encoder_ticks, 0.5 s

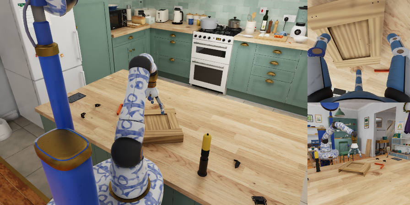R joints -27 45 1 73 -1 62 -63, 561 267 167, 0 0 -100, -2 100 0, 142, tips 0 -80 147, 70 40 147, -70 40 147. Torso joints 530. Base. Camera -381 -432 868, 71 51 -49, 58 -81 0
1739,2566,2065,2877,2035,2750,1337,142,0,-80,147,70,40,147,-70,40,147,530,0,0,2048

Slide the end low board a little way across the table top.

1762,2615,2113,2829,1997,2750,1163,40,0,-38,149,17,10,146,-17,10,146,530,0,0,2048
